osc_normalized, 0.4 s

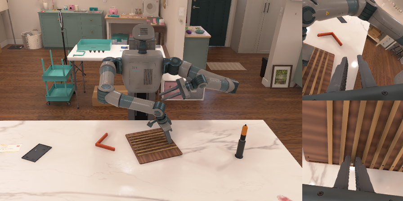R 588 164 791, -15 30 -94, -95 -32 5, 13. L 448 122 1028, -1 -91 -42, -70 -29 65, 24. Base. Camera 1974 -41 1775, -89 5 -45, 5 100 3

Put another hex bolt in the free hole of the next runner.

[0.021, -0.129, 0.141, -0.060, 0.017, -0.028, 0.80, 0.000, 0.000, 0.000, 0.000, 0.000, 0.000, 0.62, 0.000, 0.000, 0.000]
